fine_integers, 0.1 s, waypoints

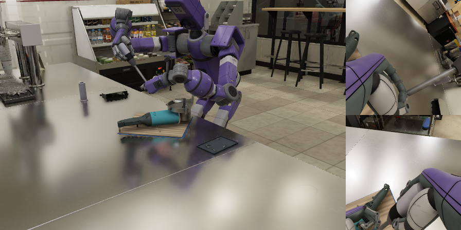R 570 -78 312, -15 56 -81, 91 -24 -33, 29, tips 16 23 124, 24 67 125, 6 68 125, -10 43 55. L 536 2 179, -45 -86 -23, -84 33 43, 0, tips 17 -39 106, 19 -51 108, 7 -45 63, -10 -43 56. Base. Camera 1630 1075 572, -72 -60 -34, -63 77 -2
56988,-7835,31174,-20825,-14613,-2781,2923,1552,2313,12432,2399,6704,12547,614,6769,12490,-1004,4317,5533,53606,216,17895,12751,-13131,4487,0,1737,-3872,10649,1915,-5076,10832,658,-4480,6283,-1005,-4333,5581,0,0,0

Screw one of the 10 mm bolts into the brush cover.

56963,-7524,30881,-20876,-14783,-2864,1527,1856,5310,11428,2157,4998,11957,606,5369,11942,-1002,4320,5529,53536,89,17917,12747,-13141,4485,43,2008,-5078,9927,2244,-3877,9917,656,-4455,6301,-1078,-4285,5610,0,-2,1
